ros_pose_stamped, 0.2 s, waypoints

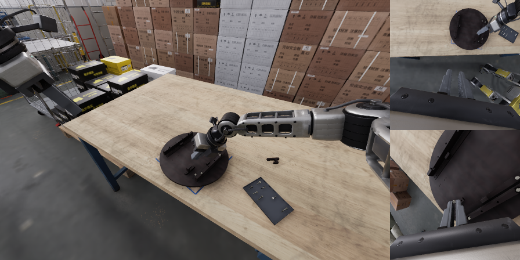R 505 -110 89, 25 44 -86, 9 -90 -43, 6. L 477 185 370, 18 -29 -94, -85 -52 0, 16. Base. Head -13 40. Camera 123 -19 553, 75 -17 -64, -22 -97 0
right_pose: {position: {x: 0.5052, y: -0.1096, z: 0.0895}, orientation: {x: -0.965, y: -0.018, z: -0.132, w: 0.226}}
right_gripper: {position: 0.0061}
left_pose: {position: {x: 0.4768, y: 0.1848, z: 0.3700}, orientation: {x: 0.859, y: -0.482, z: 0.152, w: 0.084}}
left_gripper: {position: 0.0162}
base: {forward: 0.0000, left: 0.0000, turn_left: 0.000}
head: {pan: -0.226, tilt: 0.698}

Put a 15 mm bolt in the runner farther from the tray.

right_pose: {position: {x: 0.5620, y: -0.0425, z: 0.0789}, orientation: {x: -0.949, y: -0.193, z: -0.215, w: 0.124}}
right_gripper: {position: 0.0001}
left_pose: {position: {x: 0.4768, y: 0.1845, z: 0.3698}, orientation: {x: 0.858, y: -0.484, z: 0.151, w: 0.084}}
